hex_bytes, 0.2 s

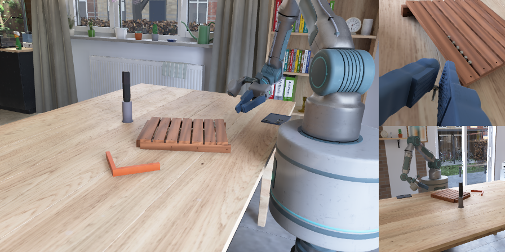R 206 319 1185, -61 49 -63, -73 -2 69, 6. Base. Camera 405, 1 32 95, 100 -3 0

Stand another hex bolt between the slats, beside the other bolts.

9177EDA19A728336D7EB7800800800
